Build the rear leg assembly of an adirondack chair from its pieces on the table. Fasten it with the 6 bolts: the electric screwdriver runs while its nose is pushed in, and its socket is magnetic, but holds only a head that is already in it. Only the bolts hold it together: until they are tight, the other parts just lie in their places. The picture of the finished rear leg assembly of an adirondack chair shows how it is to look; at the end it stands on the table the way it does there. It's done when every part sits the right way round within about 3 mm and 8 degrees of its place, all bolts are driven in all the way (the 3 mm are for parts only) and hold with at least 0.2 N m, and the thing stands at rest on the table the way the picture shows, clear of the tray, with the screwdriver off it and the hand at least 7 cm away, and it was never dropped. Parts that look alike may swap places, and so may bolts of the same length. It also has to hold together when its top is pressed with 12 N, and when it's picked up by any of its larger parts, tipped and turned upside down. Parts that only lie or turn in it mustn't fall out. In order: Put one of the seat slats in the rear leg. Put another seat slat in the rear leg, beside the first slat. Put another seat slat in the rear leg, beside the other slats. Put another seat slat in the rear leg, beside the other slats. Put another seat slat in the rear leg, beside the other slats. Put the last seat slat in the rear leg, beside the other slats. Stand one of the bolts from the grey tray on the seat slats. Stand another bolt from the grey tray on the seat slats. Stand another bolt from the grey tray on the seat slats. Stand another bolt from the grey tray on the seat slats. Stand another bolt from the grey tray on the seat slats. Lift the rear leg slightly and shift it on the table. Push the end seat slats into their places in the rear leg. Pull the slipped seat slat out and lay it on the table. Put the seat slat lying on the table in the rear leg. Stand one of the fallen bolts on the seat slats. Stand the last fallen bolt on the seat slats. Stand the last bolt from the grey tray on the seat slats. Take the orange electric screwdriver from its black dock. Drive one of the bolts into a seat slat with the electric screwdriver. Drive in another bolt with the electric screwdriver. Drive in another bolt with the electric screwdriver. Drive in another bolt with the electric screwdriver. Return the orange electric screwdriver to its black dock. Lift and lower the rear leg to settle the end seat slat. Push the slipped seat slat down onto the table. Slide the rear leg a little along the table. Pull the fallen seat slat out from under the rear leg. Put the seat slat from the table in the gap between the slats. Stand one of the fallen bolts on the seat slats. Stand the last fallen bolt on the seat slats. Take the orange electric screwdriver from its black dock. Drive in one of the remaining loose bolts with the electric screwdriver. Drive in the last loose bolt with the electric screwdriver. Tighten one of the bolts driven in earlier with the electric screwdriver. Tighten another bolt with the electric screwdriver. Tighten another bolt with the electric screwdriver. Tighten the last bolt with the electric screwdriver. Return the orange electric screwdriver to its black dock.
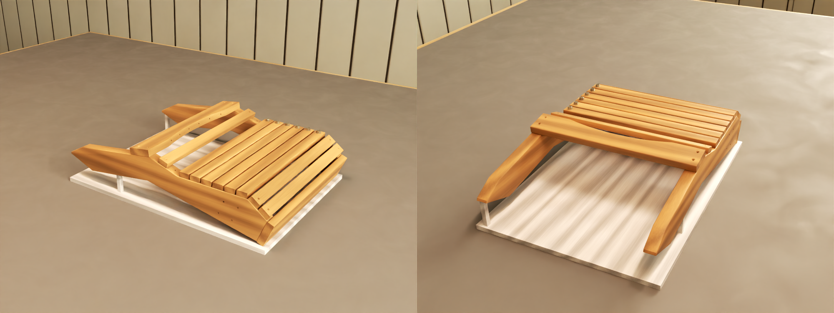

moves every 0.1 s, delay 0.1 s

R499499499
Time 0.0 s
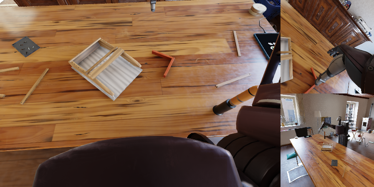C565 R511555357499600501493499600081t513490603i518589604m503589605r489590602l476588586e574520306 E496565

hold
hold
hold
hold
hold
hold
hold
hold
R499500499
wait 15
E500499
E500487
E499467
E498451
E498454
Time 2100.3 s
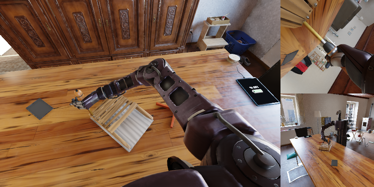C554 R425626334404509527475516405000t516559595i518563606m504535602r490550601l480576591e518573323 E476553

Rt504520483m500495497l497500500
Rt503519485i500491499m500496498l502501499
Rr500499500l503500500
Rr500496499
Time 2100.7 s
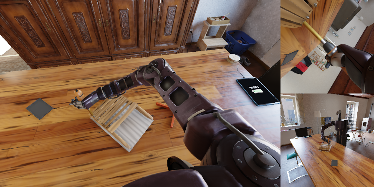C554 R425626334404509527475516405000t516559595i518563606m504534601r490553602l479577591e518573323 E476553

hold
Rr500499500l502502499
Rr499502501l502503499
Rr499503501
Rm500497498
hold
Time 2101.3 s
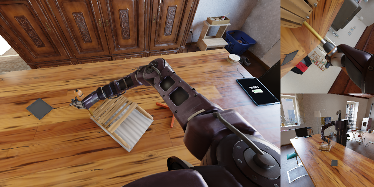C554 R425626334404509527475516405000t516559595i518563606m504535602r490552602l480578590e518573323 E476553

hold
Rr500499499
Rm500497499
hold
Rr500498500
hold
Rr500499500
Rr499503501
Rl503501499
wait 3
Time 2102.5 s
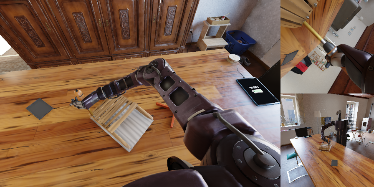C554 R425626334404509527475516405000t516559595i518563606m504535602r490552602l480577590e518573323 E476553

R500501499
R500499499r500500499
R500498499
R500497499r500499500
R500496499r500497499
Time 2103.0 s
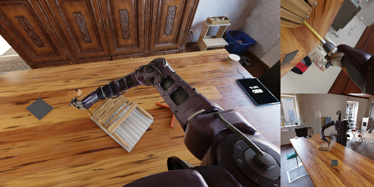C554 R425625334404509527475516405000t516559595i518563606m504535602r490552601l480577590e518573323 E476553

R500495499
R499494498t502518485r500501500
Rr500501501
R499498498
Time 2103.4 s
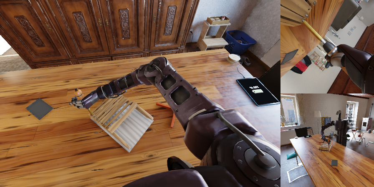C554 R425624334404508527475516405000t516559595i518563606m504535602r490549600l480577591e519572323 E476553

Rt502517486
Rr499501500
Rt502517487r499502500l503503499
hold
Rr500499500l504503499
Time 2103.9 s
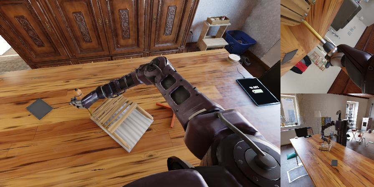C554 R425624334404508527475516405000t516559594i518563606m504535602r490552601l480577590e519572323 E476553

Rt504520483i500490498m500494496r500495499l497500500
hold
Rt503519485m500496498r500501500l502500500
Rr500505501l505501499
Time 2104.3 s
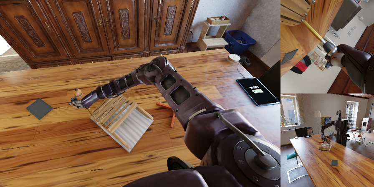C554 R425624334404508527475516405000t516559595i518563605m504534601r490549601l478577591e519572323 E476553

Rt502518486l505501499
Rt502518485i499491499r500499500l503501499
R500498499r500495499l502502499
Rl502503499
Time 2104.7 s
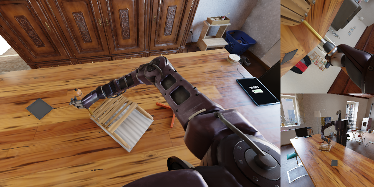C554 R425624334404508527475516405000t516559595i518563605m504535602r490552602l480577590e519572323 E476553

R500495498t504519484m500495497r499500500l497495502
R499492498m500495496r499505501l497498501
R499487498t502518486m500496498l502500500
R499484498t502517486i500489498r500503501l505503499
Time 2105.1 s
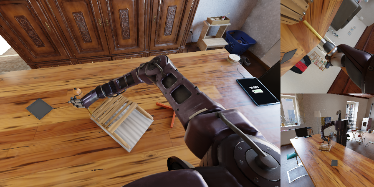C554 R425622334404508527475516405000t516559594i518563605m504534600r490552602l477574592e519571324 E476553

R500481499m500498500r500496499l505502499
R500479499m500497498l503502499
R500482500i499491499m500496498l502500500
R499487499r500501500l503503499
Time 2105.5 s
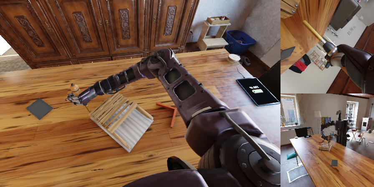C554 R425615334404509527475516405000t516559594i518562605m504535601r490550601l480577591e521566325 E476553

R499494499r500504501
Ri500490499r500503501
Rt502517487r500499500
Rr500497499
Rr500498499
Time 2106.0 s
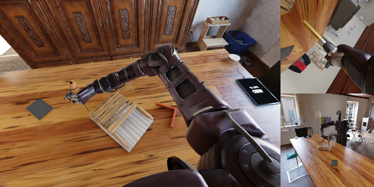C554 R425613334404508527475516405000t516559595i518563606m504535602r490551602l480577590e522564326 E476553

Rt502518486r499501500
Rr499501500
Rr499500500
Rr500498500
Rm500497498
Rr500500501l504503499
Rr500503501
Rm500497499r499504501l504503498
Rt504520483m500495497l497496502
